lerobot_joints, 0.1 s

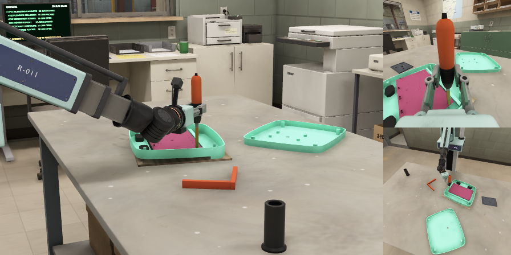R joints -6 62 44 44 124 -42 46, 708 192 153, 77 63 0, 63 -77 0, 29. Torso joints 675. Base. Camera 56 -1239 473, 40 89 -23, 91 -41 -1
{"j1.pos": -6.1, "j2.pos": 62.4, "j3.pos": 43.8, "j4.pos": 43.8, "j5.pos": 124.5, "j6.pos": -42.2, "j7.pos": 46.3, "grip.pos": 31, "t1.pos": 675.0, "forward.pos": 0.0, "left.pos": 0.0, "turn_left.pos": 0.0}

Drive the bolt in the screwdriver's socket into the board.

{"j1.pos": -6.1, "j2.pos": 62.2, "j3.pos": 44.5, "j4.pos": 44.5, "j5.pos": 124.9, "j6.pos": -42.6, "j7.pos": 46.0, "grip.pos": 20, "t1.pos": 675.1, "forward.pos": 0.0, "left.pos": 0.0, "turn_left.pos": 0.0}
